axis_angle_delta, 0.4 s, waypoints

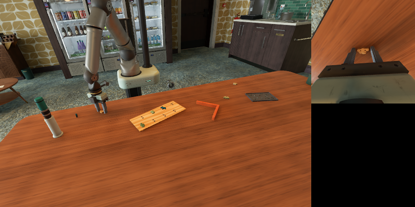R 367 -226 12, 0 0 -100, 62 79 0, 46. Base. Camera 1217 -42 522, -84 15 -53, 23 97 -8

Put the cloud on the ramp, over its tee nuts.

position: 0.0 0.0 0.1; gripper: 4.0
